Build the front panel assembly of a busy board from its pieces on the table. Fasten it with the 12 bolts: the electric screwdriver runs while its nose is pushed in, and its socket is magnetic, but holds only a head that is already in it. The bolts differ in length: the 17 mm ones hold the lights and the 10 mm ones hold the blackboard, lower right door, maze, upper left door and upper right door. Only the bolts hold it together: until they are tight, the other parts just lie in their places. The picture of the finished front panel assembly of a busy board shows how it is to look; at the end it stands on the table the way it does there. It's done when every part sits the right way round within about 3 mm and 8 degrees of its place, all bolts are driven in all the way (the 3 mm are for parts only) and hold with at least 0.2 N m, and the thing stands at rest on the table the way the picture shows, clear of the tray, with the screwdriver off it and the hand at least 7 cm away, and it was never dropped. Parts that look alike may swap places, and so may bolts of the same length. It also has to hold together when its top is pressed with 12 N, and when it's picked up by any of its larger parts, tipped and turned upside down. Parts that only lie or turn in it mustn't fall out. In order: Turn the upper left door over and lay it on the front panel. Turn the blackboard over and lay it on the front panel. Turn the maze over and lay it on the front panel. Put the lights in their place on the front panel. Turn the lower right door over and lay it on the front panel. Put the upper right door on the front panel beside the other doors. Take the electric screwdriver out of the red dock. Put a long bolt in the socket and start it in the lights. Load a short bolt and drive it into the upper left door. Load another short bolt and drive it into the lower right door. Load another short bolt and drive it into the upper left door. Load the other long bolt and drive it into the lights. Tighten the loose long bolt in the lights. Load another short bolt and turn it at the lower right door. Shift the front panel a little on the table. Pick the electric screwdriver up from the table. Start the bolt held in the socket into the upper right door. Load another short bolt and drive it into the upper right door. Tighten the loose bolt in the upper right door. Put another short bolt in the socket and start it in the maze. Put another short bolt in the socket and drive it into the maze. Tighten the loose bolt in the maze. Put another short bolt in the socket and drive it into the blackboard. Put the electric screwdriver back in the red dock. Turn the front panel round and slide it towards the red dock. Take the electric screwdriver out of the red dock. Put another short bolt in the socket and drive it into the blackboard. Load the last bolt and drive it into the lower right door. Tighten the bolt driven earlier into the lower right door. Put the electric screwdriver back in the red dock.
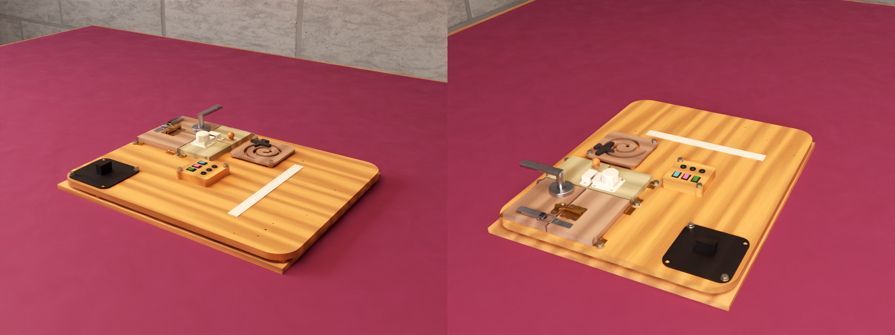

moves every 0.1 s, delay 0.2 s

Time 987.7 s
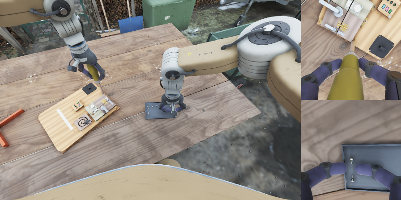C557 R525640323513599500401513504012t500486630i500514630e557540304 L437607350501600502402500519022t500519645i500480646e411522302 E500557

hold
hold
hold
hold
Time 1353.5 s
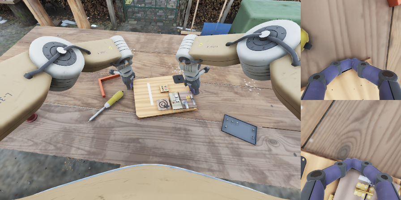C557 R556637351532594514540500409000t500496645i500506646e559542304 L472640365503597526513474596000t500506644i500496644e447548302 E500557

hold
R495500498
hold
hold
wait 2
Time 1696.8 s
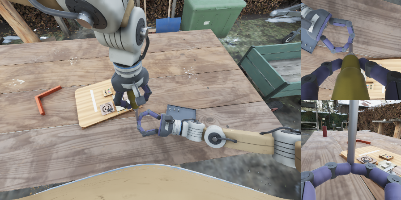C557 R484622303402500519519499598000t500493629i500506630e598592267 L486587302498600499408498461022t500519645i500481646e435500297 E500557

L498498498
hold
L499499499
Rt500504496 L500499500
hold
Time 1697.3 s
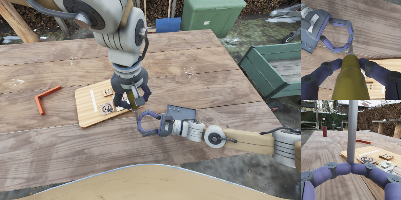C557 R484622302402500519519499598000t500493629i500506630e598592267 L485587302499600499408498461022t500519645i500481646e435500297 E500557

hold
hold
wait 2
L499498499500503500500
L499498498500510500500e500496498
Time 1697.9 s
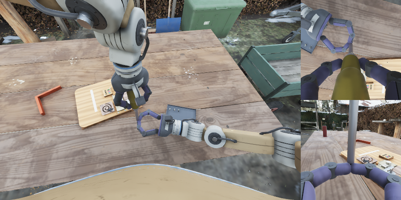C557 R484622303402500519519499598000t500493629i500506630e598592267 L485587302498600499408498461022t500519645i500481646e435500297 E500557

L498498498500516500500
Rt500504497i500496498 L498499498500518500500
Rt500502498i500499500 L498499499500518500500i500543474
L499498499500518500500
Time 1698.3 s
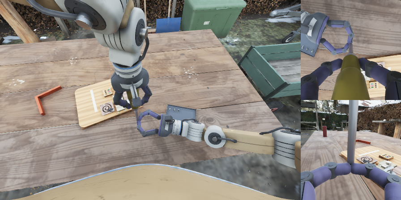C557 R484622303402500519519499598000t500493629i500506630e598592267 L485587302498600499405498470022t500519645i500481646e435499296 E500557

L499498498500518500500
Rt500504498i500497500 L499498498500518500500
L499498499500517500500
Ri500497499 L499498499500518500500
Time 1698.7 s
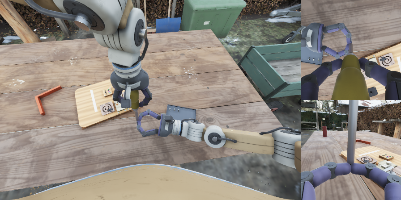C557 R484622303402500519519499598000t500493629i500506630e598592267 L485587302498600499400498500022t500519645i500481646e435498295 E500557

Rt500504497 L499498499500518500500e502495497
Rt500505496i500496498 L499498499500517500500
Ri500495497 L499498499500517500500
L499499499500518500500
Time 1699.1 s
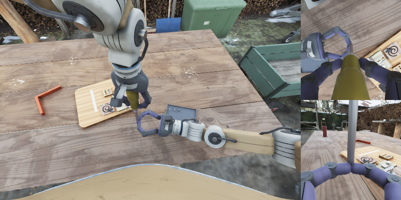C557 R484622303402500519519499598000t500493629i500506631e598592267 L485587302498600499404498527022t500519645i500481646e436497295 E500557

L499499499500518500500
Rt500506496i500494497 L499498499501517500500
Rt500505496i500495498 L499498499501517500500
Rt500504497i500497499 L499498499500518500500
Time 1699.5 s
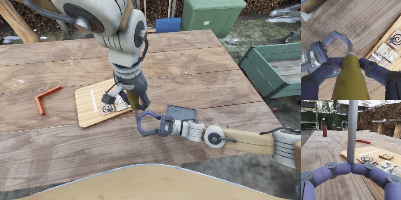C557 R484622303402500519519499598000t500493629i500506630e598592267 L485587302498600499414498552022t500519645i500481646e436496294 E500557

Ri500496498 L499499499500518500500
Rt500505496 L499499499500518499500
hold
L499498498501496500500
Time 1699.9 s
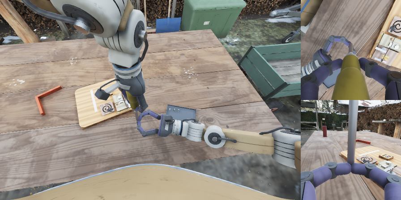C557 R484622303402500519519499598000t500493629i500506630e598592267 L485587302498600500429498570022t500519645i500481646e436495293 E500557

Ri500495498 L500498498501486500500e502499499
L500498499500483500500
Rt500503498i500497499 L500498500500482500500
L500498499500482499500
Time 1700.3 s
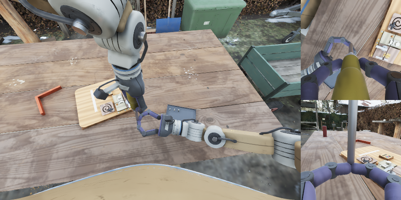C557 R484622303402500519519499598000t500493629i500506630e598592267 L485587302498600501431498572022t500519645i500481646e436495293 E500557

Rt500504497i500496498 L499498499500483499500
Rt500504496i500495498 L499499499500482500500t500470485
Rt500505496i500495497 L499498499500482500500
Ri500494497 L499498498501482500500
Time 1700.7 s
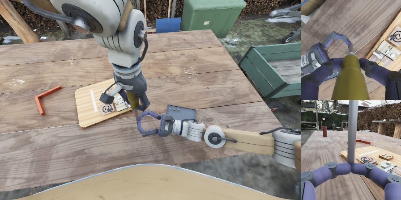C557 R484622303402500519519499598000t500493629i500506630e598592267 L485587302498600500414499551022t500520645i500481646e436496294 E500557

L499498498501482500500
L499498499500483500500
L500498499500483499500
L500498498500482500500
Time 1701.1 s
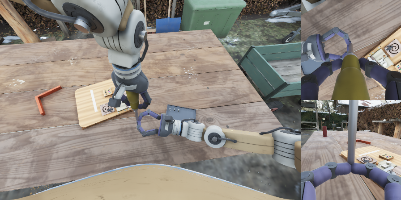C557 R484622303402500519519499598000t500493629i500506630e598592267 L485587302498600500404498529022t500519645i500481646e436497295 E500557

L500498498500482500500e501501500
L500498499500482500500
L500498499500482500500
Rt500504496i500496498 L500498499500483500500
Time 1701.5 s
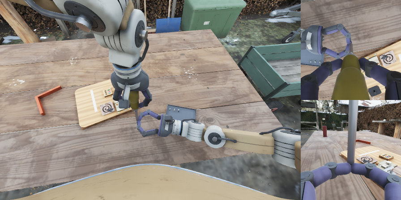C557 R484622302402500519519499598000t500493629i500506630e598592267 L485587302498600499400498500022t500519645i500481646e436498295 E500557

Rt500504497 L499498499500483500500
L499498499500482500500
Rt500505496i500495497 L499498499500485499500
Rt500506496i500494497
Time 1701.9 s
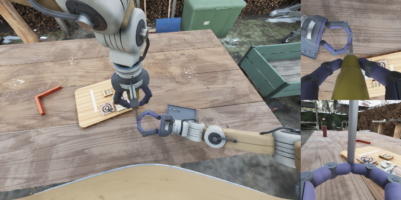C557 R484622303402500519519499598000t500493629i500506630e598592267 L485587302498600499404498473022t500519645i500481646e435499296 E500557

hold
hold
Rt500504497i500496499 L499497499
Rt500503497i500497499 L499496499
hold
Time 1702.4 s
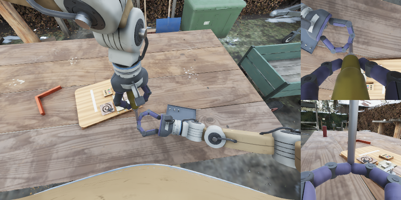C557 R484622303402500519519499598000t500493629i500506630e598592267 L485587302499600498408498461022t500519645i500481646e435500297 E500557

hold
Rt500504496i500496498
Rt500505496i500495498
Ri500494497
Rt500506496
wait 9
Rt500503498i500497499
Rt500499500i500501500
Rt500497500i500502500
Rt500495500i500505500
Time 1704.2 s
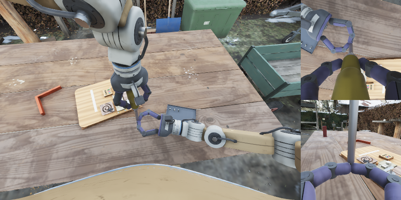C557 R484622303402500519519499598000t500493629i500506630e598592267 L485587302499600498408498461022t500519645i500481646e435500297 E500557

R500498499t500494500i500507500
L499497499
R505499499501499499500 L498495500
R511499498504499498500 L496492500500501500500
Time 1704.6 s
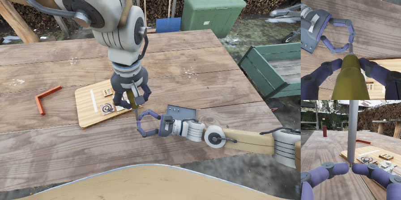C557 R484622302402500519519499598005t500488629i500510630e598592267 L485586302499600498408498461022t500519645i500481646e435500297 E500557

R516500498511498495500t500499501 L489494504500503500500
R519500500519496491500 L479497510500506500500
R518501503526493487500 L469501516500510500500e476498500
R516502506533491484500 L460505521500513500500
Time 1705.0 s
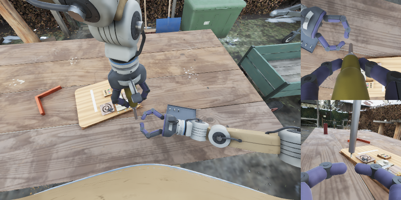C557 R489622302402503518518491598011t500486630i500513630e602590267 L483585303499600498407498463022t500519645i500481646e432499296 E500557

R513502507536490483500 L457507523500514500500
R513502507537488484500e507473522 L456507523500515500500
R513502507536486484500 L457507523501515501500
R513502507537485484500 L456507523501515501500
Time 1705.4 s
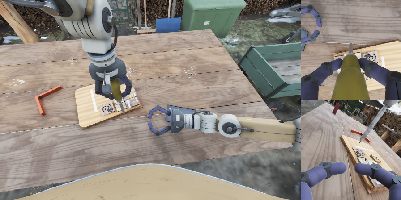C557 R496624305402518511500447585012t500485630i500514630e608580273 L468587312499600498402499480022t500519645i500481646e420500296 E500557

R513502507536483485500 L456507524500515501500e478504496
R513502507535482485500 L456507524500515500500
R513502507535481485500 L460508521501513500500
R512501507534479486500e495473517 L467511516501511501500
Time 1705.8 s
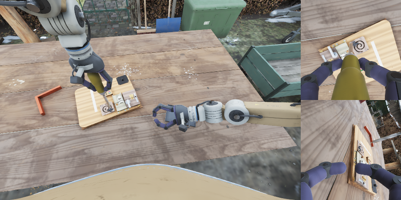C557 R502625308407536505469415542012t500485630i500514630e610569281 L450591323499600498400499502022t500519645i500481646e408502295 E500557

R513501507533477487500 L478515511501508501500
R513502507531476487500 L489517506
R513503506531475487500 L496516501
R513502506531474487500e488474516 L499511499
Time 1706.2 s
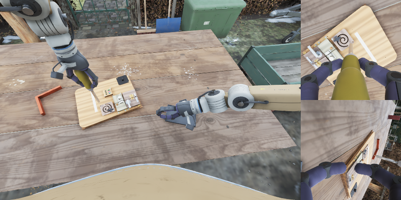C557 R508627311415553500447416484012t500485630i500514630e610558287 L436597331499600499402499518022t500519645i500481646e402505294 E500557

R512502506528473488500 L500505498500501500500
R512502506527472488500
R512503506527470488500
R513503506526469487500 L501498499
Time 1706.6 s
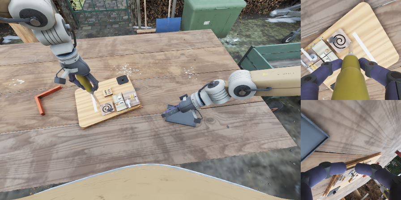C557 R514629314427569497451446432012t500485630i500514630e606547293 L435603331498600499402499520022t500519645i500481646e402509296 E500557

R513503507524468488500e483483510
R512503507523467488500e484489508 Le503498501
R512502506522466488500
R512501506520466488500e482490507
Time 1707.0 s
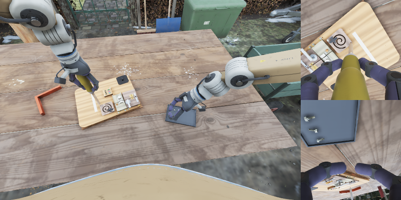C557 R519630316441580496479480404012t500485630i500514630e600538297 L435603331498600499402499520022t500519645i500481646e402509296 E500557

R513503505518465487500
R512503506517464487500e480493507
R512504506516463487500
R513502505514462487500e480495506
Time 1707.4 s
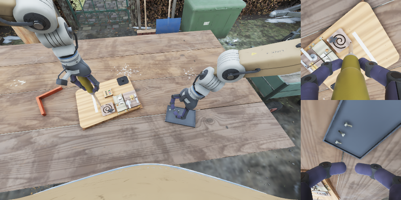C557 R526635320460591497535512407012t500485630i500514630e593536300 L435605332498600499402499520022t500519645i500481646e402510296 E500557

R512502506512464488500
R511506505510467488500e482503504
R508509503508474491500 Le502502501
R505512501505482494500e489509502
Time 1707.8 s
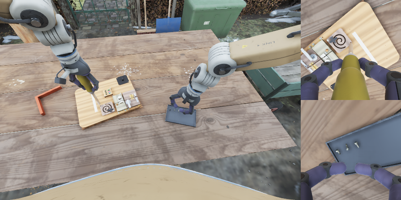C557 R532635322478598499580518443012t500485630i500514630e585532303 L435603331498600499402499520022t500519645i500481646e402509296 E500557

R503511501503491496500 Le502498502
R502511498501497498500
R500504499
hold
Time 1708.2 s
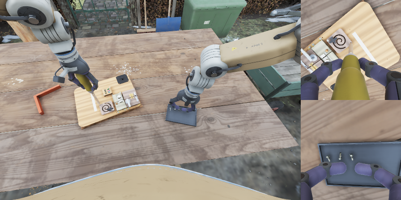C557 R535639323488599502594512469012t500485630i500514630e580533304 L435602331498600498402499520022t500519645i500481646e402508295 E500557

hold
hold
hold
hold
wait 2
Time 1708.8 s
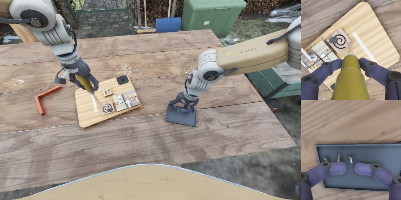C557 R535642324488599503595512470012t500485630i500514630e580535304 L435603331498600499402499520022t500519645i500481646e402508296 E500557

hold
hold
hold
hold
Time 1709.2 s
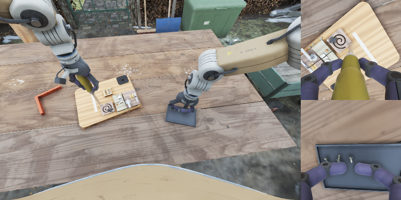C557 R535642324488599503595512470012t500485630i500514630e580535304 L435603331498600499402499520022t500519645i500481646e402508296 E500557

hold
hold
hold
hold
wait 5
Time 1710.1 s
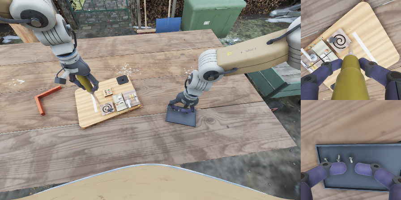C557 R535642324488599503595512470012t500485630i500514630e580535304 L435603331498600499402499520022t500519645i500481646e402508296 E500557

hold
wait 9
L500499498
L500501497
L500502498e499509503
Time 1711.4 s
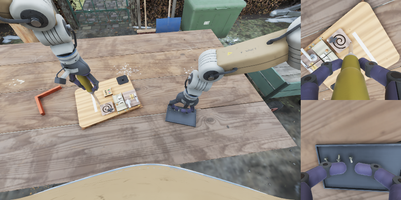C557 R535642324488599503595512470012t500485630i500514630e580535304 L435603331498600499402499520022t500519645i500481646e402508296 E500557

L501502498
L500502498
L500501499
hold
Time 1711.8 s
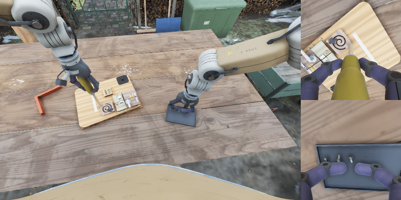C557 R535642324488599503595512470012t500485630i500514630e580535304 L435605331498600499402499520022t500519645i500481646e401510296 E500557

L501499499
L501499500
L500500500
L500500499
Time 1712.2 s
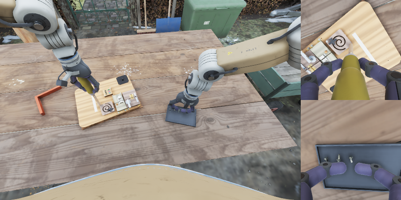C557 R535642324488599503595512470012t500485630i500514630e580535304 L435606331498600499402499520022t500519645i500481646e401511296 E500557

hold
L501499498
hold
hold
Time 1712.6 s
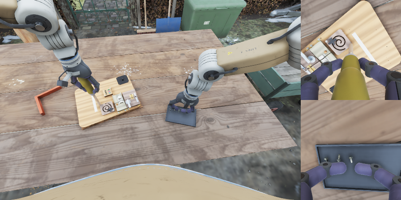C557 R535642324488599503595512470012t500485630i500514630e580535304 L435606331498600499402499520022t500519645i500481646e401512297 E500557

hold
L500498499
hold
Lt500471485
hold
L501499499
L501499500
L500499500
L499499499
hold
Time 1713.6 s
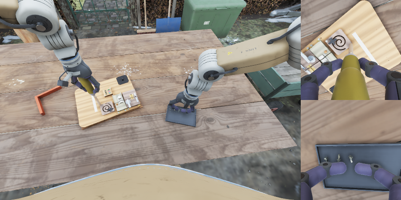C557 R535642324488599503595512470012t500485630i500514630e580535304 L435606332498600499402499520022t500519645i500481646e402512297 E500557

L500498497
hold
L501499498
L502499498
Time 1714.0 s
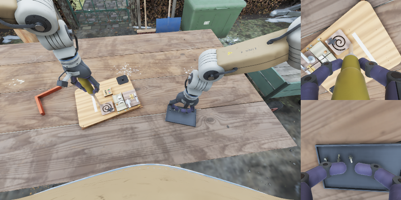C557 R535642324488599503595512470012t500485630i500514630e580535304 L435606331498600499402499520022t500519645i500481646e401512297 E500557

hold
L501499499
L501499500
hold
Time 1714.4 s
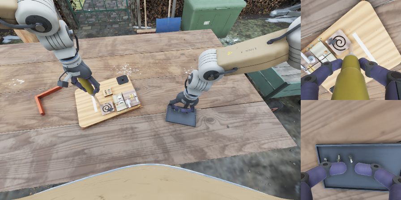C557 R535642324488599503595512470012t500485630i500514630e580535304 L435606331498600499402498520022t500519645i500481646e401512297 E500557

L500498500
L499498499
hold
hold
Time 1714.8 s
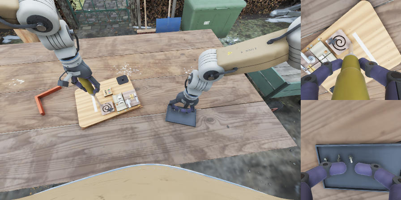C557 R535642324488599503595512470012t500485630i500514630e580535304 L435606331498600498402499520022t500519645i500481646e402512297 E500557

hold
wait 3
Le489538506
L501499499
L498501497e498512503
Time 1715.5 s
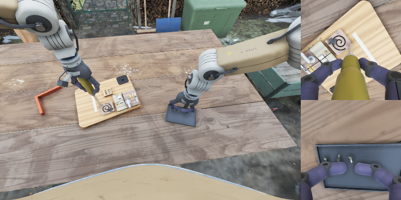C557 R535642324488599503595512470012t500485630i500514630e580535304 L435606331499600498402499520022t500519645i500481646e401512297 E500557

Re501503500 L500501497
R501499499 Le505497502
L500501498
L500501498e506494502
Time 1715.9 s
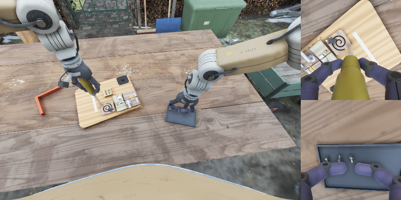C557 R535641324488599503595512470012t500485630i500514630e580535304 L435607331499600499402499520022t500519645i500481646e398521298 E500557

hold
L500501498e505497501
L500502498
hold
